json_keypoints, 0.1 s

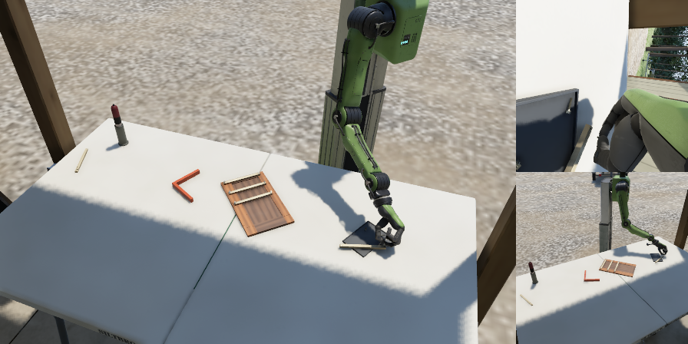R 565 -373 33, 40 -69 -59, 79 59 -15, 0, tips 17 39 106, 19 52 108, 6 44 68, -10 41 61. Base. Camera 1225 -1198 1197, -68 35 -65, 47 89 -1
{"arm": {"points": [516.7, -289.7, 104.5, 557.4, -378.9, 34.6, 573.2, -367.1, 31.6], "thumb": [17.2, 39.3, 106.2], "index": [19.1, 52.2, 107.9], "middle": [6.2, 44.0, 68.4], "ring": [-10.1, 41.3, 60.8]}, "base": [0.0, 0.0, 0.000]}

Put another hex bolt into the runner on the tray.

{"arm": {"points": [515.2, -281.1, 97.4, 558.7, -371.9, 31.4, 573.9, -359.5, 27.4], "thumb": [17.6, 41.0, 105.7], "index": [19.5, 50.2, 106.6], "middle": [6.1, 43.9, 68.8], "ring": [-10.0, 41.3, 61.4]}}
